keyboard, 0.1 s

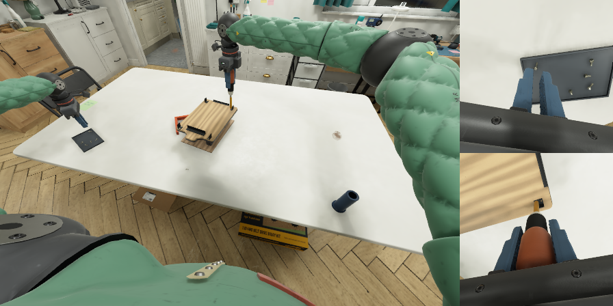R 4 375 737, 2 100 -1, 49 0 87, 34. L -729 546 651, 0 100 0, 49 0 -87, 11. Camera 601, 0 76 65, 100 0 0

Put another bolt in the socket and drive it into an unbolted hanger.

R> d1 r1 w1 x34
